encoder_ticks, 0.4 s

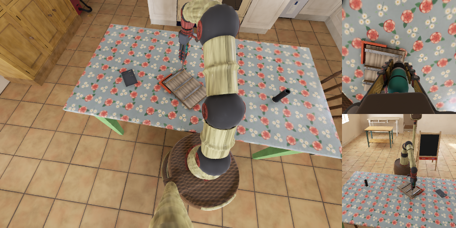R joints 13 31 21 67 1 61 -50, 717 -150 935, 0 1 -100, 60 -80 0, 34. Torso joints 155. Base. Camera 36 171 1623, 38 -13 -92, -31 -95 0
2191,2403,2287,2809,2055,2744,1484,34,155,0,0,2048

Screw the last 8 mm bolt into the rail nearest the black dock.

2190,2402,2288,2811,2055,2741,1485,1,155,0,0,2048
